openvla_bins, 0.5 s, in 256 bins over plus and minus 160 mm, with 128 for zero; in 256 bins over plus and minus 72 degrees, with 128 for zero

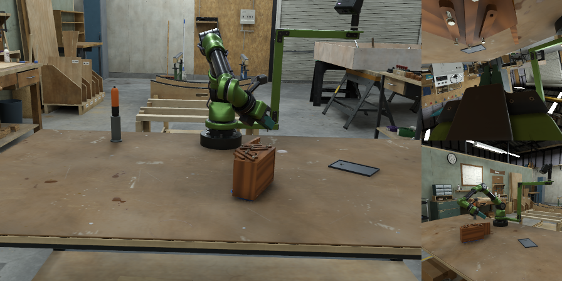R 179 -51 1324, 60 41 69, -67 -22 71, 6. Camera 473, 3 -96 -26

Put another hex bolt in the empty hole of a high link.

85 134 125 140 194 113 1
